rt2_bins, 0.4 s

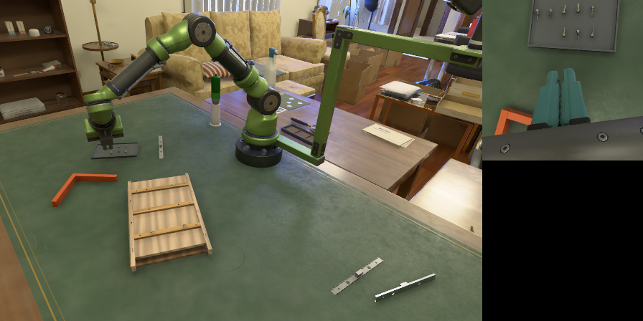R 437 -240 850, -17 -53 -83, -95 31 0, 6. Camera 721 629 1331, -60 -60 -53, -73 69 5

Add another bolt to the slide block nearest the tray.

0 123 192 139 199 104 115 255
